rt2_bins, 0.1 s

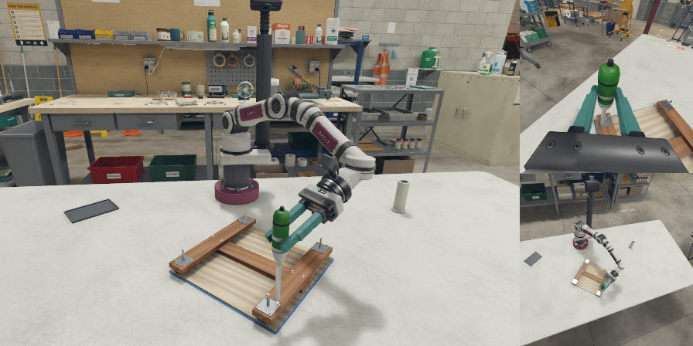R 609 40 954, 45 -79 -41, -87 -50 0, 31. Camera 1093 -66 1278, -92 13 -36, 13 99 2

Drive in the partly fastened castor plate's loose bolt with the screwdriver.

0 127 128 127 128 128 128 255
